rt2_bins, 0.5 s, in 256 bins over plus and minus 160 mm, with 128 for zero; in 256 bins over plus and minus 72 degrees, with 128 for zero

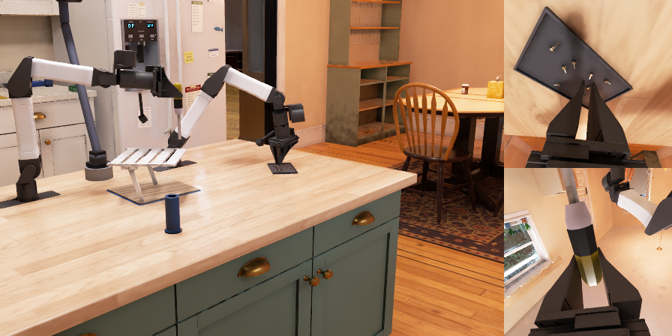R 311 138 320, 50 86 -8, -87 50 0, 27. L 394 556 27, 3 19 -98, -99 14 -1, 11. Camera 1772 -1031 548, -67 70 -25, 72 69 0

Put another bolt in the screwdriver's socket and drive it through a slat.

0 128 128 128 128 128 128 196 126 128 119 127 129 127 218
